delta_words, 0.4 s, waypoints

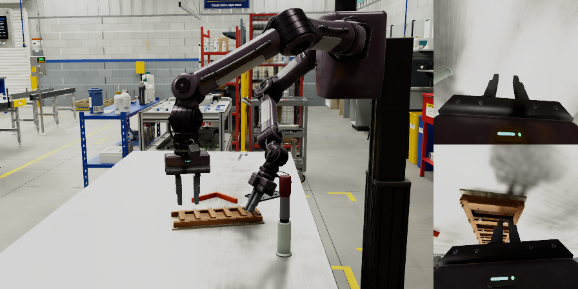R 112 527 1558, -46 88 -14, 37 5 -93, 11. L -77 360 1136, 0 100 0, -98 0 -18, 31. Base. Camera 1336, 0 19 98, 100 1 0

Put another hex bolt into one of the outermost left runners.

R left 24 up 36 away 1 L right 0 B500500500
